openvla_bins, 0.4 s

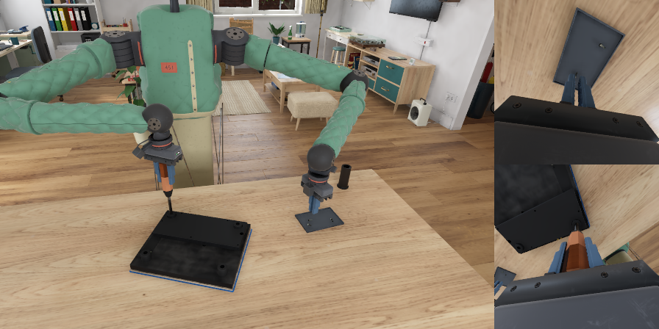R -261 47 1021, -1 86 51, -93 -19 31, 32. L 234 156 1117, 0 86 51, 48 45 -75, 8. Base. Camera 758, 1 -86 -51

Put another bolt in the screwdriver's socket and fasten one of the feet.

128 132 130 128 128 128 1 128 128 128 128 128 128 21 128 128 128
